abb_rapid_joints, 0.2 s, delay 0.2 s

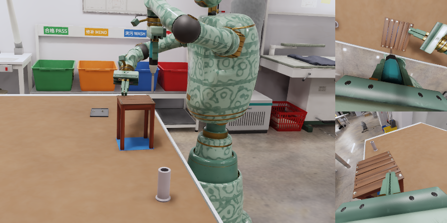R joints 73 27 -85 102 -111 33 -21, 467 91 214, 15 86 -49, 99 -17 1, 2. L joints 110 44 -75 124 -115 130 38, 357 164 384, -1 0 -100, 2 -100 0, 34. Torso joints 332. Base. Camera 620 1620 588, -21 -94 -28, -98 21 5
T_ROB_R: MoveAbsJ [72.8,27.0,-84.6,102.2,-110.8,33.4,-20.8], vmax, fine, tool0;
T_ROB_R: g_MoveTo 1.7;
T_ROB_L: MoveAbsJ [110.1,43.9,-75.4,123.9,-115.4,130.4,37.6], vmax, fine, tool0;
T_ROB_L: g_MoveTo 34.0;
Set_torso [331.5];
Set_base [0.0,0.0,0.0];

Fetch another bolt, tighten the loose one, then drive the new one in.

T_ROB_R: MoveAbsJ [72.8,26.8,-84.9,101.7,-110.8,33.7,-20.7], vmax, fine, tool0;
T_ROB_R: g_MoveTo 0.5;
T_ROB_L: MoveAbsJ [109.8,43.9,-75.6,123.8,-115.6,130.1,37.6], vmax, fine, tool0;
T_ROB_L: g_MoveTo 0.0;
Set_base [0.0,-0.1,0.0];
